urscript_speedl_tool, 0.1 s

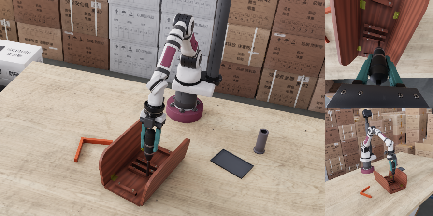R 24 1019 1159, -5 99 -12, 92 0 -38, 37. Camera 1195, 4 59 81, 100 -7 0

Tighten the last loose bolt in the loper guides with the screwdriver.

speedl(in_tool([-0.010, 0.000, -0.079, 0.00, 0.00, 0.00]), a=5)
rq_move(167)
